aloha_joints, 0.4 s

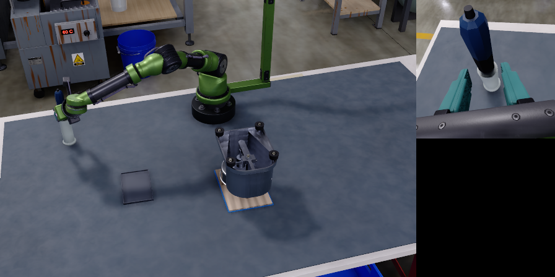R joints 42 57 -44 67 -39 80 -105, 71 -545 145, -74 -24 -63, -31 95 1, 46. Camera 1641 -423 1209, -76 19 -62, 25 97 -2
[0.730, 0.993, -0.776, 1.175, -0.686, 1.396, -1.831, 0.49]

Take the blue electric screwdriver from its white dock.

[0.764, 0.990, -0.771, 1.202, -0.676, 1.334, -1.818, 0.49]
